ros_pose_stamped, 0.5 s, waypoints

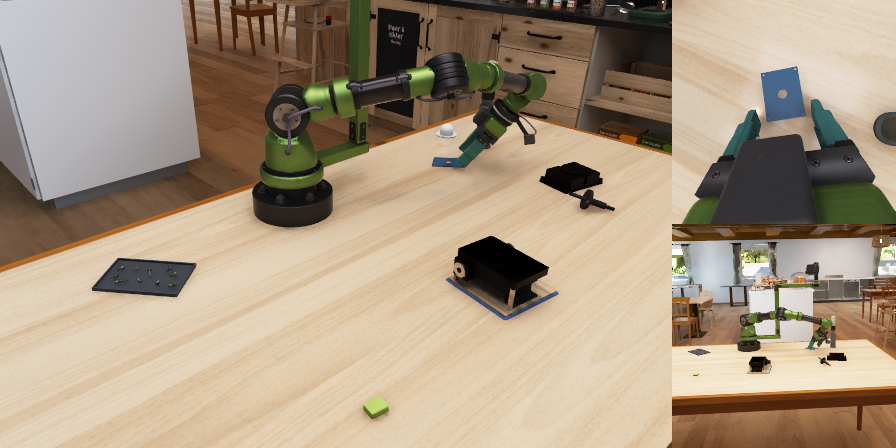R 92 469 30, -48 -32 -81, -56 83 1, 74. Camera 875 -647 553, -66 58 -48, 66 75 0
pose: {position: {x: 0.0924, y: 0.4689, z: 0.0302}, orientation: {x: 0.280, y: -0.910, z: 0.087, w: 0.292}}
gripper: {position: 0.0735}

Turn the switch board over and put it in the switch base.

pose: {position: {x: 0.0922, y: 0.4686, z: 0.0197}, orientation: {x: 0.280, y: -0.911, z: 0.086, w: 0.291}}
